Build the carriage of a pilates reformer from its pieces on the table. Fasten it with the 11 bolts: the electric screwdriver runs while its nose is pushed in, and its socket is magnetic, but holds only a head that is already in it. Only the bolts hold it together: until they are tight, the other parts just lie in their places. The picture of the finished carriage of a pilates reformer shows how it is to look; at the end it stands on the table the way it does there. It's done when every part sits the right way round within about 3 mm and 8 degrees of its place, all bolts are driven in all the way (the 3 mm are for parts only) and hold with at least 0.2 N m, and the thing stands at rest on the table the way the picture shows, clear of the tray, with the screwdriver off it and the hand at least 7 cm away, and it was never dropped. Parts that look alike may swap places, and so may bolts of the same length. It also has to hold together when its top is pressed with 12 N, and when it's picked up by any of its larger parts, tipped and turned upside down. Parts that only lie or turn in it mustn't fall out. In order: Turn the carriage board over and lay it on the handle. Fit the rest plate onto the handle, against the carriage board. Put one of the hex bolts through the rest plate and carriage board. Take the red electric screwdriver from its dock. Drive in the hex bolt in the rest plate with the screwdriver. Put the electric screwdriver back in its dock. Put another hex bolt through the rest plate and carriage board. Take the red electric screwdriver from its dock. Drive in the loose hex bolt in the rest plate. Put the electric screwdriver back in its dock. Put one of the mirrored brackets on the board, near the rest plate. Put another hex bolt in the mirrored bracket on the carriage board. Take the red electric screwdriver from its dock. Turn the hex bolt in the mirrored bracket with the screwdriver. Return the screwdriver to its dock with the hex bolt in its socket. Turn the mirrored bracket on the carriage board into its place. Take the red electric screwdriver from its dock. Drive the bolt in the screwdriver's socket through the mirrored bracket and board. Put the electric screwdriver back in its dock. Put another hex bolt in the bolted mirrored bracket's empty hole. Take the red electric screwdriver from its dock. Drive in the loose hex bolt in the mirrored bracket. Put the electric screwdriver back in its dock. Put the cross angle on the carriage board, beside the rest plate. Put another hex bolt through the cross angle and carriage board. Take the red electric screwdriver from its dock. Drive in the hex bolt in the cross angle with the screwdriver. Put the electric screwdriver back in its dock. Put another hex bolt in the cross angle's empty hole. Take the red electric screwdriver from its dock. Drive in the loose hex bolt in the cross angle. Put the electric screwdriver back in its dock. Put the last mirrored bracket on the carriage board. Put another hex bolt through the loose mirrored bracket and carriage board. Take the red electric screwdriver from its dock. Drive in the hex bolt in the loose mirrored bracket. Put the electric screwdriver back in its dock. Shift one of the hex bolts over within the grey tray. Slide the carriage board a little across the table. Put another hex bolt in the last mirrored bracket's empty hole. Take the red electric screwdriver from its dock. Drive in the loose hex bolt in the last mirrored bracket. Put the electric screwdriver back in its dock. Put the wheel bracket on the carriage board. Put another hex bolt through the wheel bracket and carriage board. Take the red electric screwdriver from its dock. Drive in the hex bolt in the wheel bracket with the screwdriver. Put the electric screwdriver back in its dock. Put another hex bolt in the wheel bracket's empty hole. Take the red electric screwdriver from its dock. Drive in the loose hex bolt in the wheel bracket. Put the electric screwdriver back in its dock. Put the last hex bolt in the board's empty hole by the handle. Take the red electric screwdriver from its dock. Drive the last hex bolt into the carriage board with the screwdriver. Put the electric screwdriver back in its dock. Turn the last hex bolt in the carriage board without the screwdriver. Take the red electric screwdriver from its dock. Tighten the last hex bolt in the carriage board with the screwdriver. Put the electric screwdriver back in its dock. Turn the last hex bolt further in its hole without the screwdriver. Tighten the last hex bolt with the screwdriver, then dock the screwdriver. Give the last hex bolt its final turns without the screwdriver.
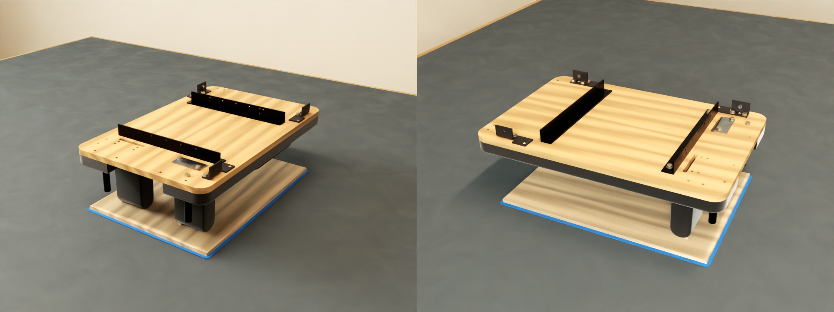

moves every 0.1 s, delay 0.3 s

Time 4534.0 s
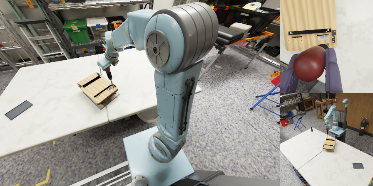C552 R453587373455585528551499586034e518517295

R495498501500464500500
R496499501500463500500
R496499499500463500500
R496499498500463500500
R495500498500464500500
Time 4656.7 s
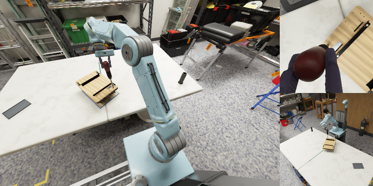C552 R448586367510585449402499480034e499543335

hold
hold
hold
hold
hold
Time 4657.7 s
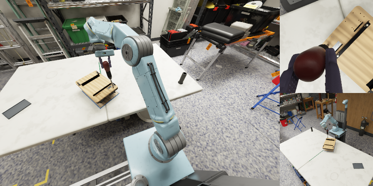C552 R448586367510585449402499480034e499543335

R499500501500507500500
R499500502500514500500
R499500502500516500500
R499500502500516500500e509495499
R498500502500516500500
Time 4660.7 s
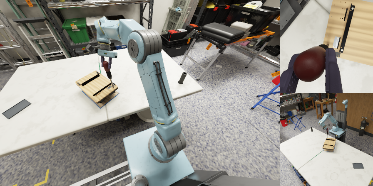C552 R447586369484585451404499529034e506537331

hold
hold
hold
hold
hold
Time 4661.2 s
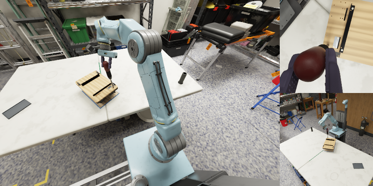C552 R447586369484585451404499529034e506537331

hold
hold
hold
hold
hold
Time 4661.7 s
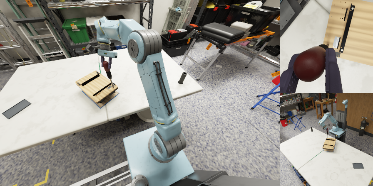C552 R447586369484585451404499529034e506537331

hold
hold
hold
hold
hold
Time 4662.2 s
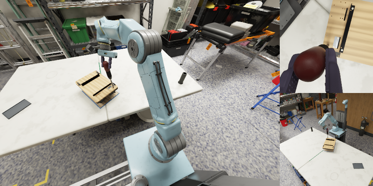C552 R447586369484585451404499529034e506537331

hold
hold
hold
hold
hold
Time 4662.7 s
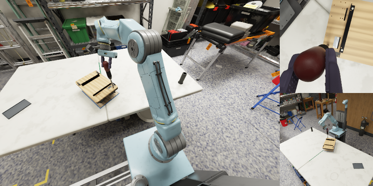C552 R447586369484585451404499529034e506537331

hold
hold
hold
hold
hold
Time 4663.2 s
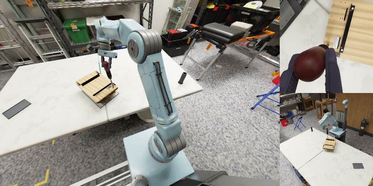C552 R447586369484585451404499529034e506537331

hold
hold
hold
hold
hold
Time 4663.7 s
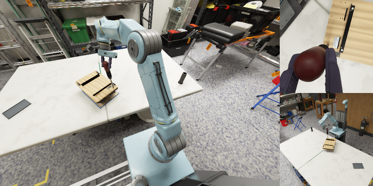C552 R447586369484585451404499529034e506537331

hold
hold
hold
hold
hold
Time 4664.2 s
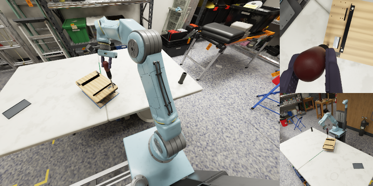C552 R447586369484585451404499529034e506537331

hold
hold
hold
hold
hold
hold
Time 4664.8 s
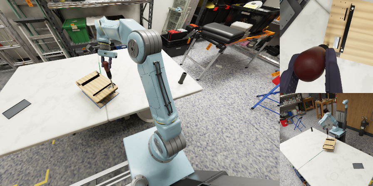C552 R447586369484585451404499529034e506537331

hold
hold
hold
hold
hold
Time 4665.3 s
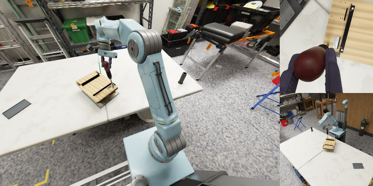C552 R447586369484585451404499529034e506537331

hold
R500500500500502500500
R500501501500508500500
R500501502500514500500
R500501502500516500500
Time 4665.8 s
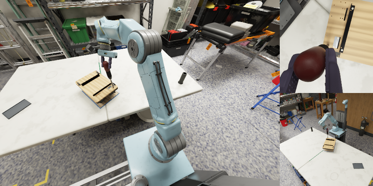C552 R447586369484585451404499529034e506537331

R500500501500516500500
R500500501500516500500
R501500502499517500500
R501500502499516501500
R501500502499516500500
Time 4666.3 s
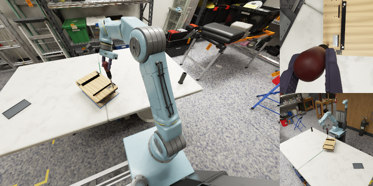C552 R447586370473586456414499551034e508533327

R500500502499516500500
R501500502499514500500
R501500500500508500500
R500500499500502500500
hold
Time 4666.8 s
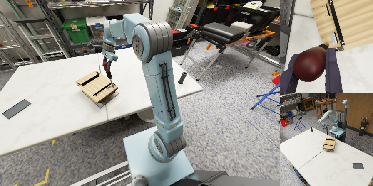C552 R447586372460585466434499575034e511529321

hold
hold
hold
hold
hold
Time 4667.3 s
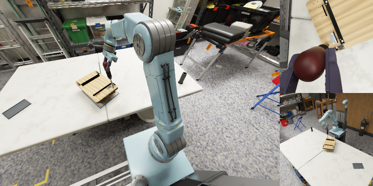C552 R448586372458585470440499580034e511528319

hold
hold
hold
hold
hold
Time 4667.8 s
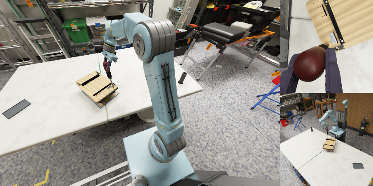C552 R448586372458585469439499580034e511528319

hold
hold
hold
hold
hold
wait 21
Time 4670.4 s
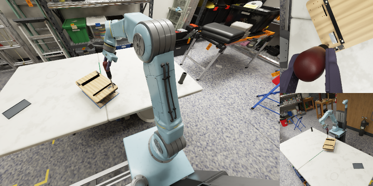C552 R448586372458585469439499580034e511528319

hold
hold
hold
hold
hold
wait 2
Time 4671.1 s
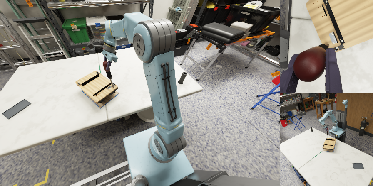C552 R448586372458585469439499580034e511528319

hold
hold
hold
hold
hold
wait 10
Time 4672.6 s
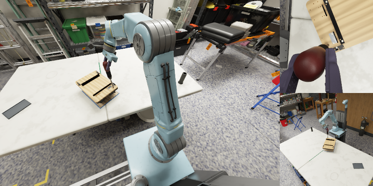C552 R448586372458585469439499580034e511528319

hold
hold
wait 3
R500500500499501500500
R500500501499506500500
R500500501499512500500
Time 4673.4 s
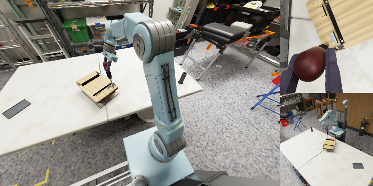C552 R448586372458585469439499580034e511528319

R501500501500516500500
R501500501500517501500
R501500502499516501500
R500500502499516500500
R501500501500517501500
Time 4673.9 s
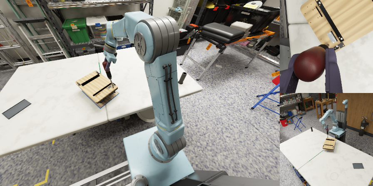C552 R448586372453585478456499590034e512526316

R502500501500516501500
R501500501500516501500
R501501501500516501500
R501501501500517501500
R501500502499516501500
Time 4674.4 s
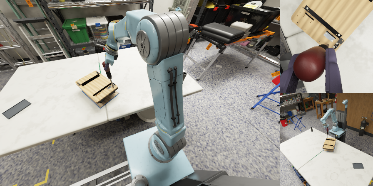C552 R449586373448585493485499599034e514522309

R501500501500511501500
hold
hold
hold
hold
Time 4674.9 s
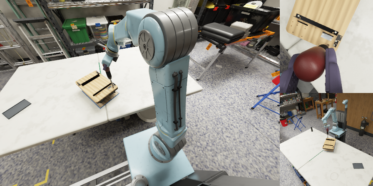C552 R450586374448585507511499599034e515520303

hold
hold
hold
hold
hold
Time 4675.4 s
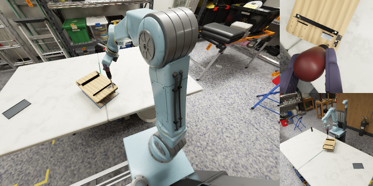C552 R450586374448585506511499599034e515520303

hold
hold
hold
hold
hold
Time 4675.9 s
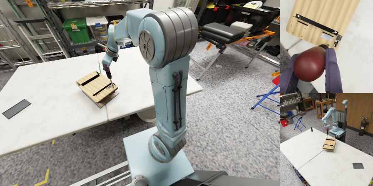C552 R450586374448585506511499599034e515520303

hold
hold
hold
hold
hold
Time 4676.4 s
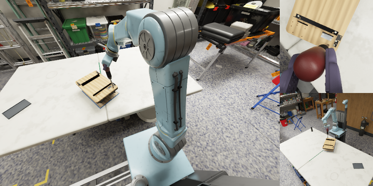C552 R450586374448585506511499599034e515520303

hold
hold
hold
hold
hold
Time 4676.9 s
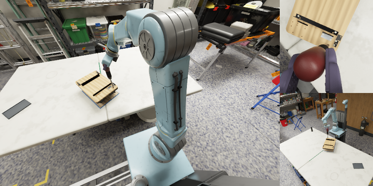C552 R450586374448585506511499599034e515520303

hold
hold
hold
hold
hold
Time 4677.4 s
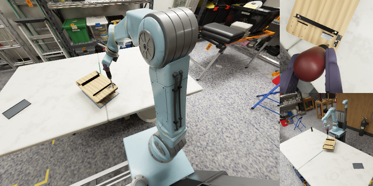C552 R450586374448585506511499599034e515520303

hold
hold
hold
hold
hold
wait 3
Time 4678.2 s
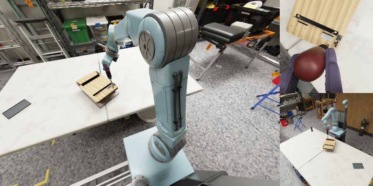C552 R450586374448585506511499599034e515520303

hold
hold
hold
hold
hold
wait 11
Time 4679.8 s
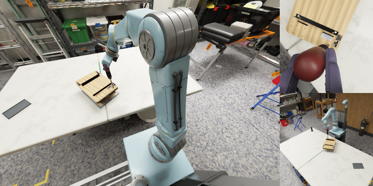C552 R450586374448585506511499599034e515520303

hold
hold
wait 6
R499500500500502501500
R500500501500508501500
R501500501500513501500
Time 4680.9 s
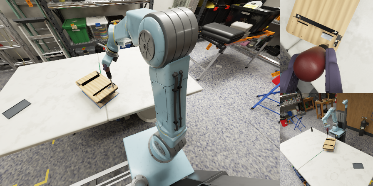C552 R450586374448585506511499599034e515520303

R501500500500516501500
R501500500500516501500
R501500500500517501500
R501500500500517501500
R502499500501516501500
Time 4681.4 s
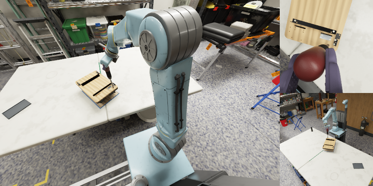C552 R450586374450585515528499596034e516519299

R502499500500516502500
R502499500500517502500
R501499500501517501500
R501499500501516501500
R501499500501514502500
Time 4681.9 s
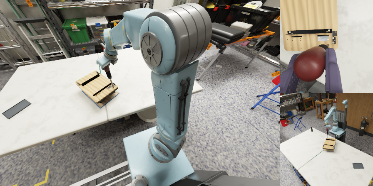C552 R452586374457585530556499583034e516518294

R500499500501509502500
hold
R499499501
hold
R500499500500500500500
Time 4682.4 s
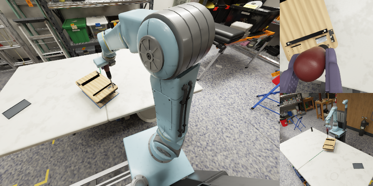C552 R453586374467585540576499565034e515517291

hold
hold
hold
hold
hold
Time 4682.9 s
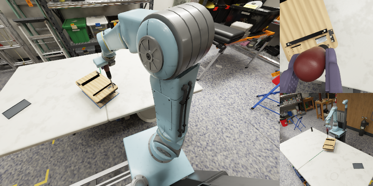C552 R453586374467586540576499565034e515517291

hold
hold
hold
hold
hold
